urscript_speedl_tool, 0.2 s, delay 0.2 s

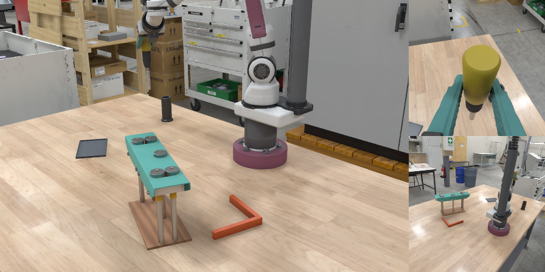R -205 276 1568, -27 57 78, 94 -1 34, 35. Camera 600, -1 36 93, 100 2 0

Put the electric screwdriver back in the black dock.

speedl(in_tool([0.072, 0.122, 0.165, -0.13, -0.04, 0.10]), a=5)
rq_move(176)
